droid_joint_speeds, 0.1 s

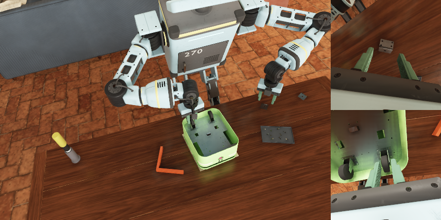R joints 102 42 -90 123 79 -89 -106, 392 -156 896, -1 -1 -100, 12 -99 1, 24. L joints 99 64 -105 132 66 -74 29, 336 270 819, 0 0 -100, 67 74 0, 57. Torso joints 438. Base. Camera 1095 -323 1862, -64 5 -77, 23 97 -13

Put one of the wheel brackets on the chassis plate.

[0.22, 0.03, -0.10, 0.03, 0.21, 0.04, 0.01, 0.76, -0.23, -0.11, -0.18, -0.20, -0.26, 0.24, 0.03, 0.48, 0.024, 0.000, 0.000, 0.00]
